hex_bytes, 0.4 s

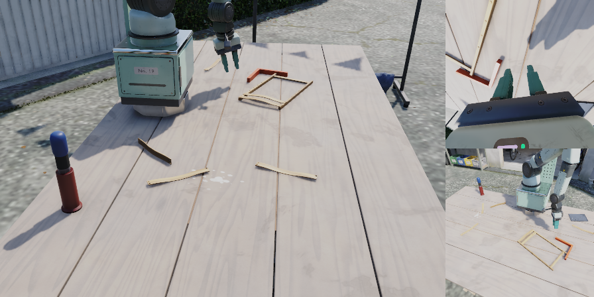R 32 563 1679, 18 97 15, -95 21 -24, 32. Camera 634, 0 48 88, 100 0 0

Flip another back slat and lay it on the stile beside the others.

36F9CF86B8C25B0BCBA94
